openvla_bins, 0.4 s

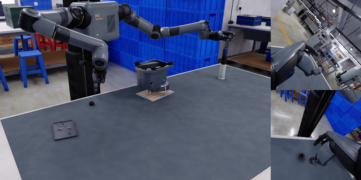R -211 -16 1358, -13 93 35, -2 -36 93, 30, tips 17 15 124, 26 78 125, 6 44 75, -13 40 67. L 611 -351 1629, 7 39 -92, -100 3 -6, 27, tips 17 -17 124, 26 -76 125, 6 -44 74, -13 -40 67. Base. Camera 613, 0 -92 -39

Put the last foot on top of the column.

110 174 139 130 111 120 79 128 128 128 128 128 128 128 128 128 128 128 128 128 128 128 128 128 128 72 128 128 128 128 128 128 128 128 128 128 128 128 128 128 128
